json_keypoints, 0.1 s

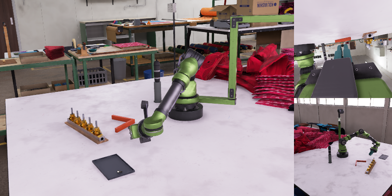R 379 -96 50, -66 -60 -44, 68 -73 -3, 8. Camera 1450 399 540, -89 -36 -29, -37 93 -4
{"arm": {"points": [458.8, -23.1, 103.3, 369.7, -85.4, 50.5, 389.1, -106.0, 49.8]}}

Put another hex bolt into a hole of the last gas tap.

{"arm": {"points": [465.4, -56.8, 130.8, 377.1, -112.7, 70.9, 390.5, -127.9, 68.8]}}
